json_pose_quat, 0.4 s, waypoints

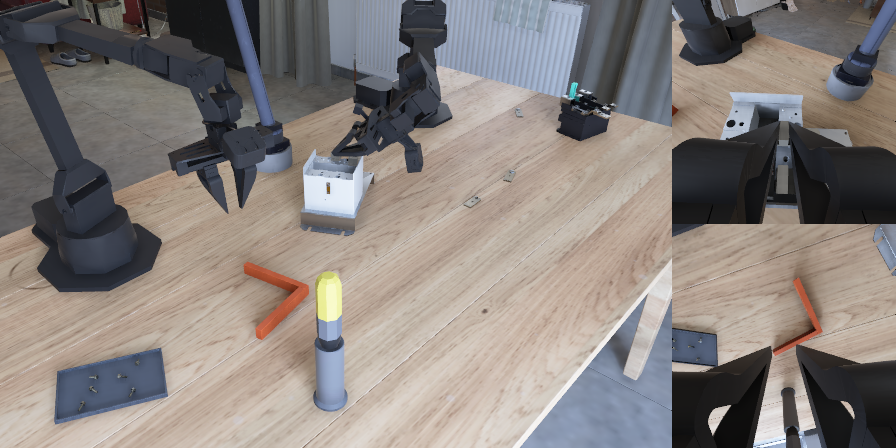R 350 -366 188, 10 2 -99, 23 97 5, 22. L 263 -42 132, -68 -40 -61, -49 87 -2, 7. Camera 1019 -832 664, -59 60 -54, 72 69 -1
{"right": {"position": [0.350, -0.366, 0.188], "rotation": [0.048, 0.117, 0.992, 0.018], "gripper": 0.022}, "left": {"position": [0.263, -0.042, 0.132], "rotation": [0.425, 0.224, -0.869, 0.121], "gripper": 0.007}}

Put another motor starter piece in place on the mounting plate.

{"left": {"position": [0.264, -0.043, 0.130], "gripper": 0.000}}
